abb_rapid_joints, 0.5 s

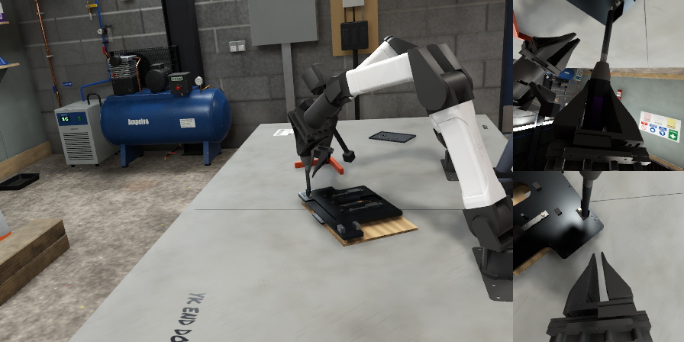R joints 7 23 106 29 61 100, 476 -124 59, 27 53 -81, 95 -3 30, 11. L joints 39 24 82 23 90 1, 478 -44 152, 60 -49 -63, 63 78 -1, 30. Camera 276 1222 540, 25 -91 -32, -97 -23 -10
T_ROB_R: MoveAbsJ [7.4,22.7,106.0,28.7,60.9,100.2], vmax, fine, tool0;
T_ROB_R: g_MoveTo 10.8;
T_ROB_L: MoveAbsJ [39.4,23.7,81.7,23.3,90.1,0.9], vmax, fine, tool0;
T_ROB_L: g_MoveTo 29.7;

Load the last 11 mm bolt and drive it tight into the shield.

T_ROB_R: g_MoveTo 10.9;
T_ROB_L: MoveAbsJ [39.4,24.0,81.7,23.2,90.1,0.9], vmax, fine, tool0;
T_ROB_L: g_MoveTo 19.3;
